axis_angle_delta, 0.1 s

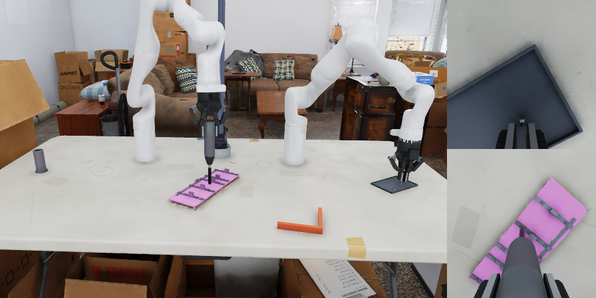R 406 -12 243, -1 0 -100, 20 -98 0, 38. L 289 709 42, 0 0 -100, -1 100 0, 8. Camera 1581 91 585, -94 -4 -33, -5 100 0

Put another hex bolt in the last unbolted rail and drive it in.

right position: 0.0 0.0 0.1; gripper: 2.8
left position: 0.7 0.0 0.0; rotation: 0.79 0.61 -0.07 0.1; gripper: 0.9
